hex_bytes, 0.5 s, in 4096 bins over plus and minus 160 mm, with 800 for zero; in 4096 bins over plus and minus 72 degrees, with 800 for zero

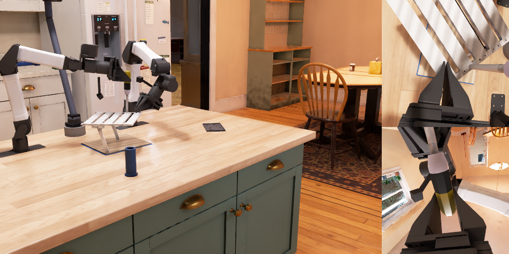R -283 264 1859, 94 14 31, -31 0 95, 27. L -245 394 1823, -50 78 -38, -68 -8 73, 3. Camera 548, 0 25 97, 100 0 0

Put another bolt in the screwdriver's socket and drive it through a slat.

7E18007F28007F8800C44800800800800800800F59
